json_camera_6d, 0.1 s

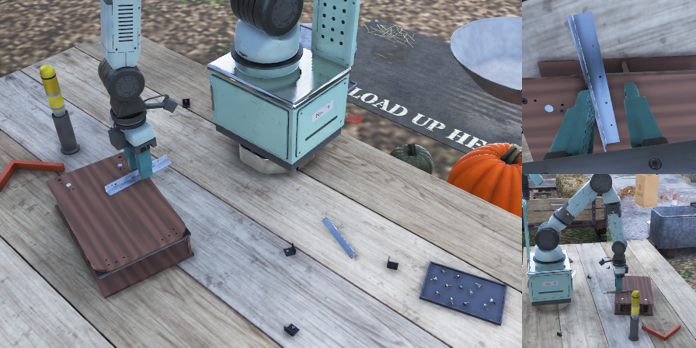R -259 -14 1183, 2 75 66, 67 48 -57, 32. Camera 871, -1 -75 -66
{"arm": {"position": [-0.259, -0.014, 1.183], "rotation": [0.744, -0.447, 0.496, 0.668, 0.482, -0.568], "gripper": 0.032}}

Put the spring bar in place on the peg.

{"arm": {"position": [-0.259, -0.010, 1.187], "rotation": [0.743, -0.448, 0.497, 0.669, 0.480, -0.567], "gripper": 0.032}}
